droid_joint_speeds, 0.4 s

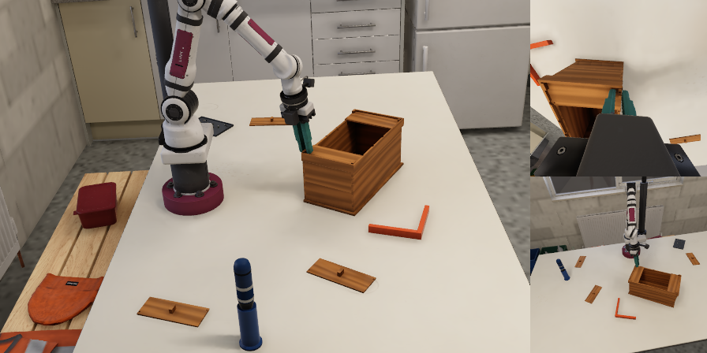R joints 10 9 126 1 45 91, 324 -23 162, 14 12 -98, -84 54 -5, 11. Camera 363 -1603 975, -8 87 -49, 100 5 -8

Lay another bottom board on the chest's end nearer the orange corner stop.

[0.00, -0.02, -0.01, -0.02, 0.03, 0.00, 0.86]
